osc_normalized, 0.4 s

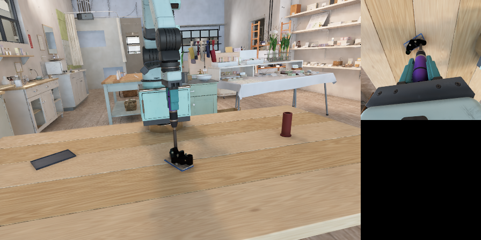R 396 -14 214, 0 0 -100, -99 -12 0, 30. Camera 1149 -133 392, -94 18 -29, 20 98 -6

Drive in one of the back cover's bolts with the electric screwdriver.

[0.004, 0.001, -0.015, 0.000, 0.000, 0.000, 1.00]
